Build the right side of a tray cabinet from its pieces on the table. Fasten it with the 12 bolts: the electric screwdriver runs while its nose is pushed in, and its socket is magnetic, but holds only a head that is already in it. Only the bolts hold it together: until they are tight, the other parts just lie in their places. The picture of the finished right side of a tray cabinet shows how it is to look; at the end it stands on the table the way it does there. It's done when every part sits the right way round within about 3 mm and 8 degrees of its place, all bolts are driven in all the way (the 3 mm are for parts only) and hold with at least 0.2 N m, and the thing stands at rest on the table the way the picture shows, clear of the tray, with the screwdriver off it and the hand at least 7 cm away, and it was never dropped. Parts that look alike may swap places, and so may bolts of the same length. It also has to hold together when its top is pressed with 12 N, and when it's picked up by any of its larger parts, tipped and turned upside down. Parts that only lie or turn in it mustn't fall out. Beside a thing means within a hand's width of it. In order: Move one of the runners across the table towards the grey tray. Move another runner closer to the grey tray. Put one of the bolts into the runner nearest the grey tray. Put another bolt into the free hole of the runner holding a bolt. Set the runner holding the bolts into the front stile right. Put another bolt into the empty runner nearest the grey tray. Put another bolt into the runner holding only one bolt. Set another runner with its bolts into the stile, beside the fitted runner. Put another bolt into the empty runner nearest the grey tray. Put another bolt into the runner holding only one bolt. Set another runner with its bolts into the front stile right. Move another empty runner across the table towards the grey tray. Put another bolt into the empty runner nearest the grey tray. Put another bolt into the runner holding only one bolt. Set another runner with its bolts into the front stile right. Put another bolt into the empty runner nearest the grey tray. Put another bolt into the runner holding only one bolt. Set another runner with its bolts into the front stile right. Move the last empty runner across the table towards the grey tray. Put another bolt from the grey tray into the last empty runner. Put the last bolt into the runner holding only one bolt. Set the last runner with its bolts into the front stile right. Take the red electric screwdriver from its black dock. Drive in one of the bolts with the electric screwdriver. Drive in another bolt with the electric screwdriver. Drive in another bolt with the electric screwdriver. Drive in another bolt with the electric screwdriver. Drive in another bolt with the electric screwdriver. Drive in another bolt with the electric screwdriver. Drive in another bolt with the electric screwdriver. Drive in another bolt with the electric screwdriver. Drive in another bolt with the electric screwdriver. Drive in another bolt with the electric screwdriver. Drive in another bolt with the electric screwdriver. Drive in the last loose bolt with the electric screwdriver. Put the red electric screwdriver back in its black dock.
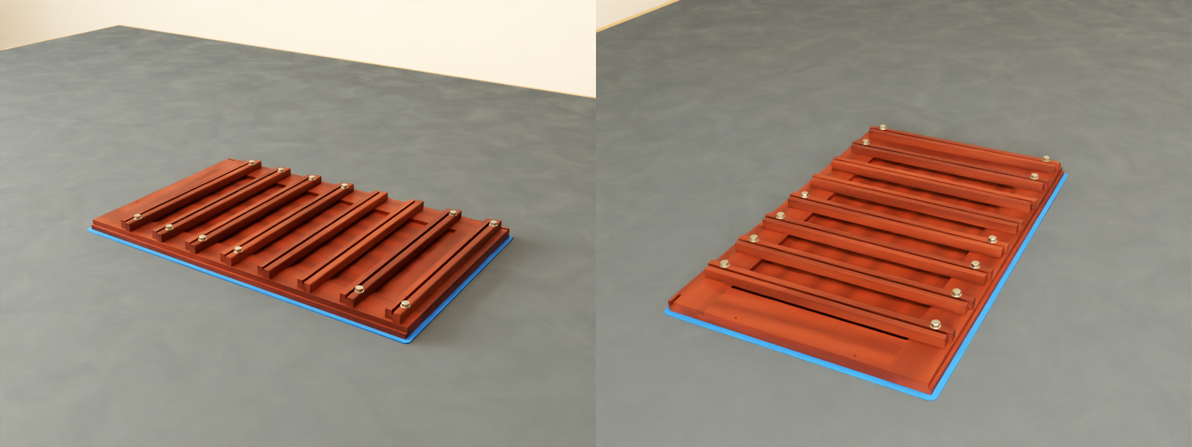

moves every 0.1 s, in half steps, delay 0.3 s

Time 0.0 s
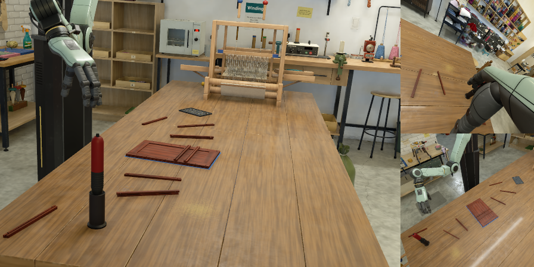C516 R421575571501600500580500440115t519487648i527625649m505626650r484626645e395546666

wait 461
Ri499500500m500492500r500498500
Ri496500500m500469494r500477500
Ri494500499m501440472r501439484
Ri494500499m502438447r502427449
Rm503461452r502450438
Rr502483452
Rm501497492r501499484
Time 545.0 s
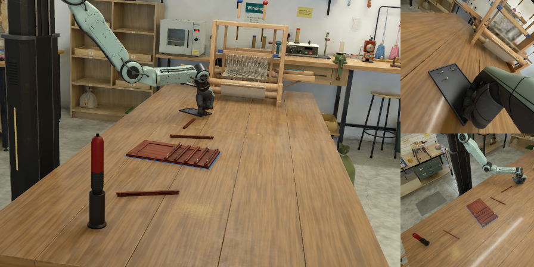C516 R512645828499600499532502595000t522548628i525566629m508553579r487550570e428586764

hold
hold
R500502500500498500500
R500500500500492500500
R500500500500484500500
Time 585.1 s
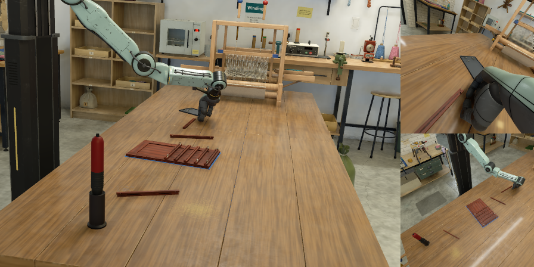C516 R509646795480598498495501600000t522543629i524570630m508552586r487548576e444575752

R503496500
R506496500
R508496500
hold
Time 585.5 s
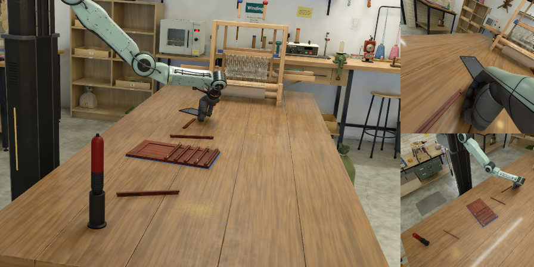C516 R509646795480598498495501600000t522543629i525570631m508552589r487548579e444575752

R503500500r500500501
hold
hold
hold
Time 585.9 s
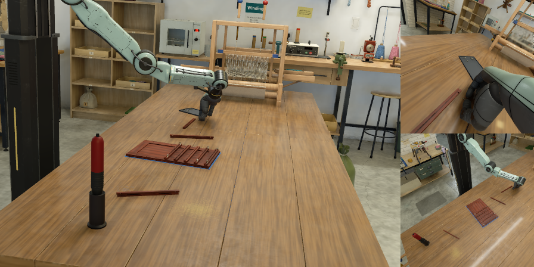C516 R511645795479598498495501600000t522543629i525570631m508553589r487548579e445573753

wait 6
R500502500500496500500
R501504501500490500500
R501504501500488500500
R499504501500488500500
hold
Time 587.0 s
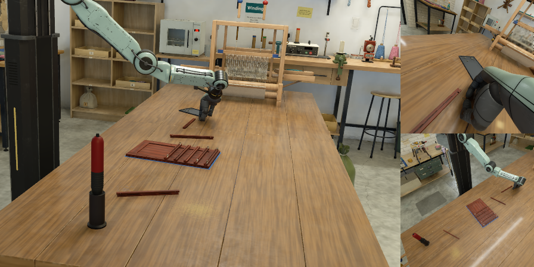C516 R511645796480598497492501600000t522543629i525570631m508553589r487548580e447571753

hold
hold
Ri499500500
hold
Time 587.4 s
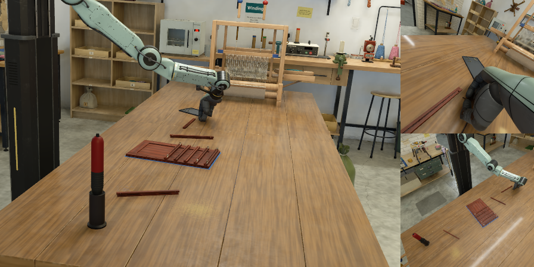C516 R511646796480598496486501599000t522543629i524570631m508553589r487548580e449568754

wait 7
Rt500502499i500497499m500500498r500500498
Rm500500496r500500496
hold
Rt500502499m500500496r500500496
Rm500500496
Ri500499500r500501497
hold
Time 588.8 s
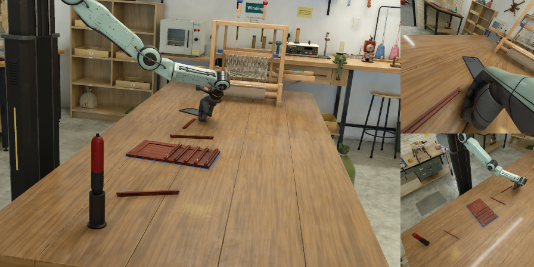C516 R511646796480598496486501599000t522544628i525567630m508553586r487549577e449568754

Rt500501500
hold
hold
Ri500499499
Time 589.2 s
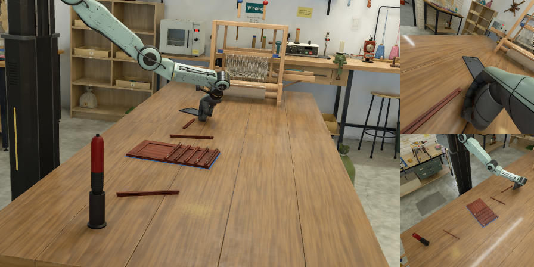C516 R511646796480598496486501599000t522545627i525567630m508553582r487549573e449568754

Rt500501500
hold
Ri500499500
hold
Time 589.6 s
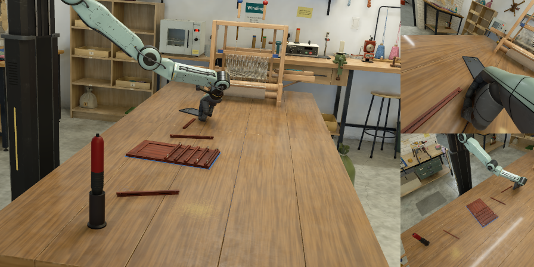C516 R511646796480598496486501599000t522546627i525567630m508553582r487549573e449568754

hold
hold
R500498500
R500486500
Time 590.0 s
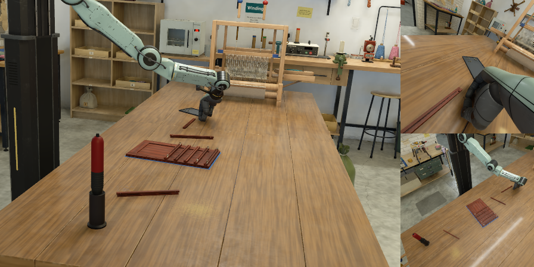C516 R511646796480598496486501599000t522546628i525566630m508553582r487549573e449568754

R500478500500498497500
R499478501502496490500
R493480501506496483500
R493482501508496476500
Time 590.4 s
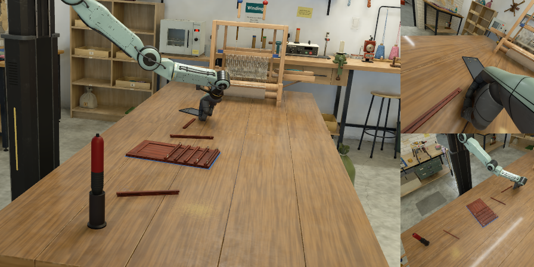C516 R511645796480598496486501599000t522546628i525566630m508553582r487549573e449569754

R492484500509494472500
R490484501509494469500
R489488500511492465500
R484490501511490459500
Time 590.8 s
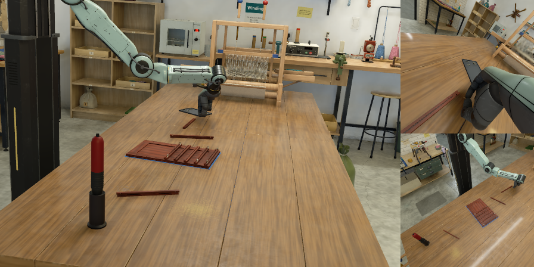C516 R510640796493600499483500599000t522546628i525566630m508553582r487549573e440579752

R482496501512490455500
R480504500511490451500
R482508498510492452500t500502500
R484510498508494459500
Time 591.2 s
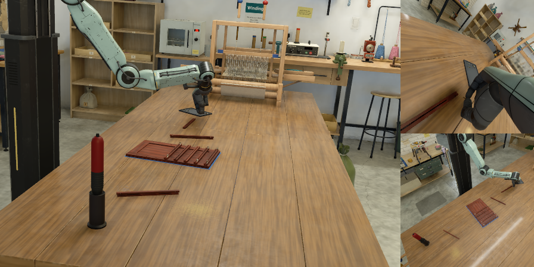C516 R509637797519598507477497597000t522546628i525566630m508553582r487549573e425590749

R490514498506496469500
R494520500i500498499
R497518500502498496500
hold
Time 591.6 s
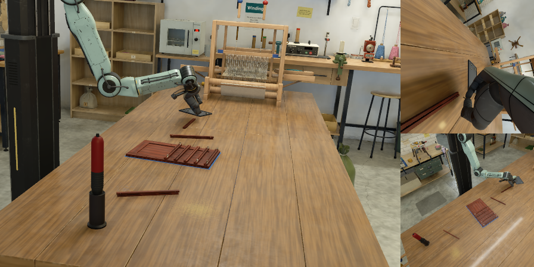C516 R506638797552583517470499595000t522547628i525567630m508553582r487549573e404601745

hold
hold
hold
hold
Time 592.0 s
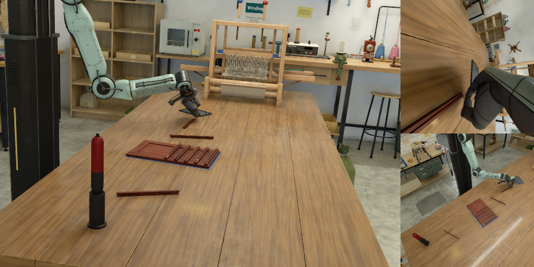C516 R506640797556581519469500595000t522547628i525567630m508553582r487549573e403601745

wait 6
R500504500
R500508500
hold
hold
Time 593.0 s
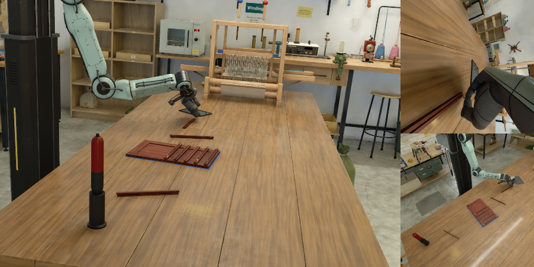C516 R506640797556581519469500595000t522547628i525567630m508553582r487549573e403601745

R499500499
hold
hold
hold
hold
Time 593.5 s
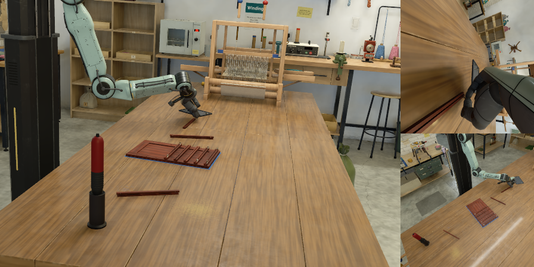C516 R506641797556581519469500595000t522547628i525567630m508553582r487549573e403601745

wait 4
R500502500
R500504500
hold
hold
hold
Ri500498500
hold
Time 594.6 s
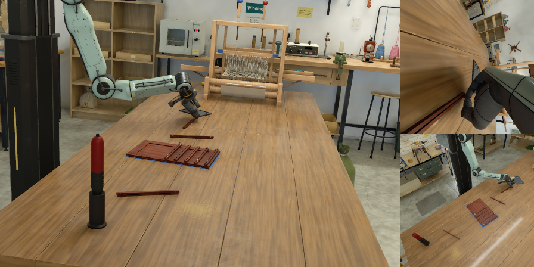C516 R506642797556581519469500595000t522547628i525567630m508553582r487549573e403601745

hold
Rt501503499
hold
hold
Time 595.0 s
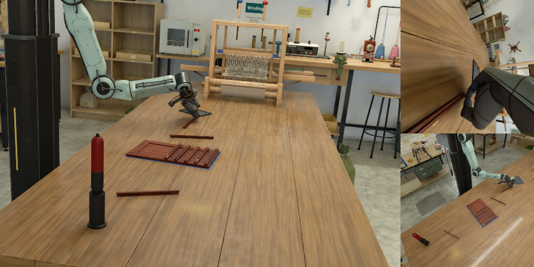C516 R506642797556581519469500595000t522547628i525566631m508553582r487549573e403601745

hold
Ri500497499
R497500500503500489500
R494500500506500478500
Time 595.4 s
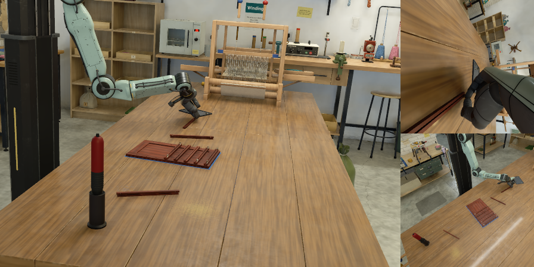C516 R506642797556581519469500595000t523547628i525566631m508553582r487549573e403601745

R493500498506500472500
R494500497508500470500
R494502497508500470500
R496504498508500470500
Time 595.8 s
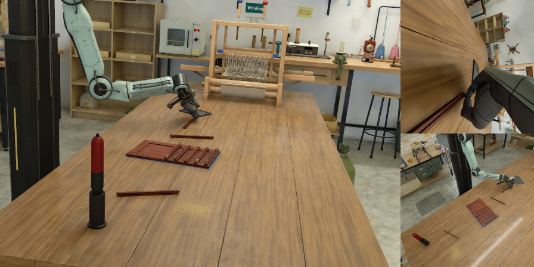C516 R505642797564574521469500595000t523547628i525566632m508553582r487549573e396603744

R494504500508500470500
R493504498509500472500
R494504497506500478500
R500502497505500485500t500502499i501498498
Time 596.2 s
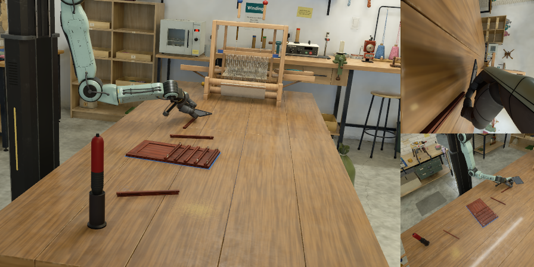C516 R505641797577559525469501595000t523547628i525566632m508553582r487549573e388605743

R500502500503500492500
hold
hold
hold
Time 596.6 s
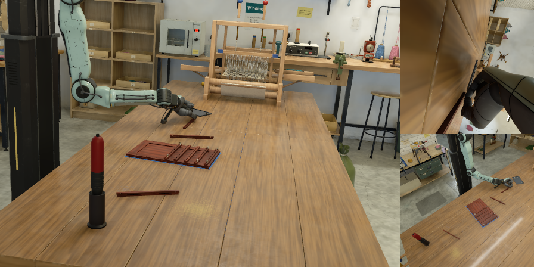C516 R504641796586544527469501595000t523548628i525564630m508553582r487549573e382606742

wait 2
Rt500501500i500499500
Rt500501500i500499500
Rt500499500i500501500
Rt500497500i500503500m500500502r500500502
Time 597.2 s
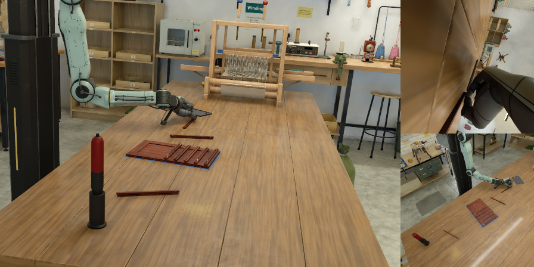C516 R504641796586543527469501595000t523548628i525564630m508553582r487549573e382606742

Rt500494500i499506500m500500505r500499504
Rr500499504
hold
Rm500500502r500500502
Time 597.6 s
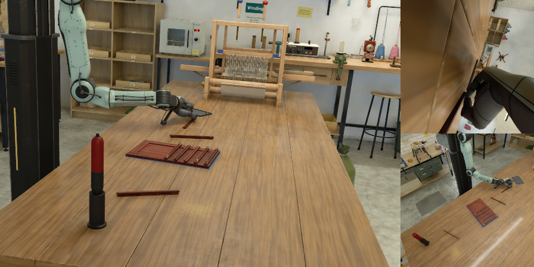C516 R504641796586543527469501595000t523547628i525566630m508552583r487549574e382606742

Rm500500502r500500502
Rr500500502
Rt500500501
Rm500500501r500500501
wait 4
